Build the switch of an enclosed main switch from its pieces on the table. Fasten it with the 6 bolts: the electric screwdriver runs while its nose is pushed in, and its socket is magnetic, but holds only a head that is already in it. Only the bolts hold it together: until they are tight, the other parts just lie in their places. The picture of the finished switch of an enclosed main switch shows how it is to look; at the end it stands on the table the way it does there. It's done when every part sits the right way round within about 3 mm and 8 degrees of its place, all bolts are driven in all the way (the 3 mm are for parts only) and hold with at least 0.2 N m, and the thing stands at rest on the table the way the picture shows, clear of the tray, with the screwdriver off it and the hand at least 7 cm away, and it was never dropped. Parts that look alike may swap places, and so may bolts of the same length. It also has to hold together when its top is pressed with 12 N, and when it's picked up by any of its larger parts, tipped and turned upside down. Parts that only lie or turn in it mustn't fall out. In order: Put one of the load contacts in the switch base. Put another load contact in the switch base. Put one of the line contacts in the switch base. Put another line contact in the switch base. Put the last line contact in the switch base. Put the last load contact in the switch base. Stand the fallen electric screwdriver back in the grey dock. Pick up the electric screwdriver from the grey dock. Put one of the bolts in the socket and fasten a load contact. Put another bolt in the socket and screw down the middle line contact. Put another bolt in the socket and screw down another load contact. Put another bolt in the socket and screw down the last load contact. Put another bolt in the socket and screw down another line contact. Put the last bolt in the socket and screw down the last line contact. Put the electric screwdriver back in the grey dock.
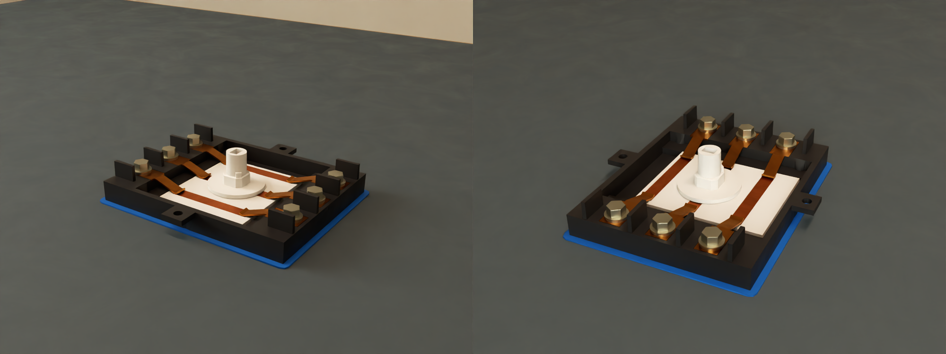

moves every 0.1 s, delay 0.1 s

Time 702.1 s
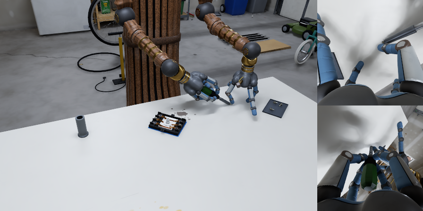C534 R573664524581558511559421482027t500477678i525499678m500523678r478500679e457585593 L613678531500600500402500482068t500543677i646500657m500456677r354500657e569585624

R501500501517512502500t501527483 Lt500502501
R500501501521514503500t501527483
R500501501522514503500t501527483 Lt500503501
R500501501522514502500t501527483
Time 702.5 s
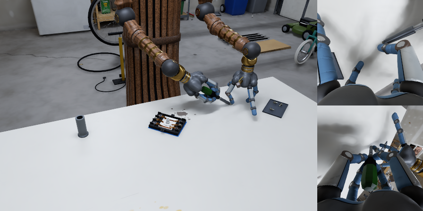C534 R573665524581558512556433451027t500477678i525499678m500523678r478500679e458585592 L613678531500600500402500482068t500543677i646500657m500456677r354500657e569585624

R500500501523515503500t501527483r538499473 Lt500504501
R500500501523515503500t501527483
R500500501522514503500t501527483
R499500501519512502500t501527483 Lt500504501
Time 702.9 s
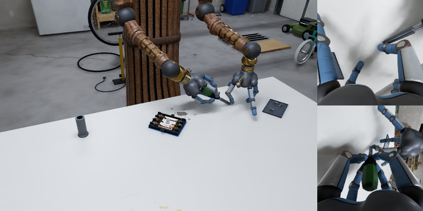C534 R573665524581557514543458420027t500477678i525500678m500523678r478500679e458585591 L613678531500600500402500482068t500544677i646500657m500456677r354500657e569585624

R499499501515510501500t501527483
R499501501504503499500t501527483m501465477
R497503500490494495500t501527483i462500473
R497503500482488492500t501527483 Lt500504502
